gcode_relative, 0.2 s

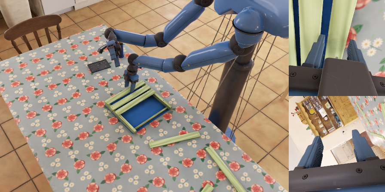R 607 -141 327, 7 99 -16, -32 -13 -94, 58. L 521 -174 54, 16 7 -98, 41 -91 0, 47. Base. Camera 818 1112 1414, -20 -64 -74, -96 27 2

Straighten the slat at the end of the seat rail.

T2 G91 G1 X0.0 Y0.0 Z-2.9
